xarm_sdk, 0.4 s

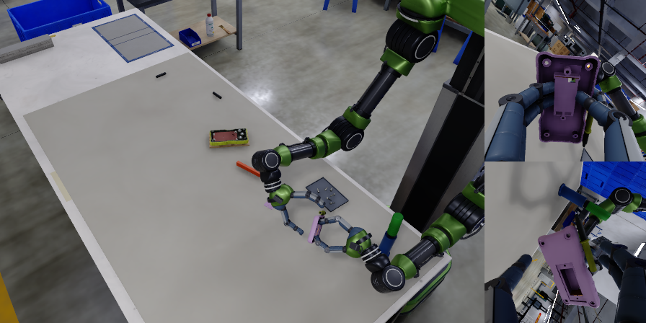R 585 -98 925, -32 90 -29, -62 3 78, 103, tips 0 -61 145, 12 60 147, -12 60 147. L 618 -28 965, 46 -89 -5, -68 -38 63, 27, tips 0 23 145, 12 -22 146, -12 -22 146. Base. Camera 1222 373 1995, -42 -55 -73, -79 61 0
right.set_servo_cartesian([585.2, -98.3, 925.5, 110.4, 33.3, -148.9])
right.set_gripper_position(697)
right.move_thumb(0.0, -60.7, 145.3)
right.move_index(11.5, 60.0, 146.6)
right.move_middle(-11.5, 59.8, 146.8)
left.set_servo_cartesian([617.9, -27.7, 965.1, 94.6, -50.7, 23.5])
left.set_gripper_position(185)
left.move_thumb(0.0, 22.7, 145.2)
left.move_index(11.5, -22.0, 146.0)
left.move_middle(-11.5, -21.7, 146.2)
base.move(0.0, 0.0, 0.0)

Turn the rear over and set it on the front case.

right.set_servo_cartesian([626.1, -66.7, 943.3, 90.2, 39.6, -156.3])
right.set_gripper_position(700)
right.move_thumb(0.0, -61.0, 145.2)
right.move_index(11.5, 60.5, 146.9)
right.move_middle(-11.5, 60.2, 146.8)
left.set_servo_cartesian([594.4, -12.2, 939.3, 90.5, -40.2, 23.2])
left.set_gripper_position(85)
left.move_thumb(0.0, 13.5, 143.2)
left.move_index(11.5, -14.3, 143.5)
left.move_middle(-11.5, -13.0, 143.4)
base.move(-0.1, 0.0, 0.0)
